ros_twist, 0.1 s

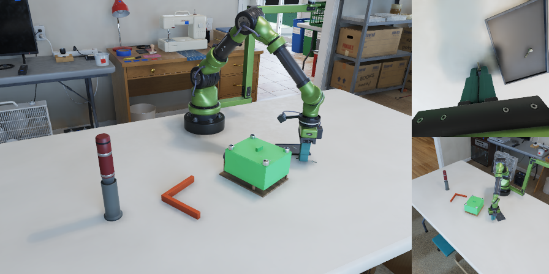R 396 190 15, 0 0 -100, -82 58 0, 6. Camera 1163 -548 581, -81 39 -44, 43 90 1

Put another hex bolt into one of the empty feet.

twist: {linear: {x: 0.007, y: -0.011, z: 0.084}, angular: {x: 0.00, y: -0.01, z: -0.61}}
gripper: {position: 0.000}
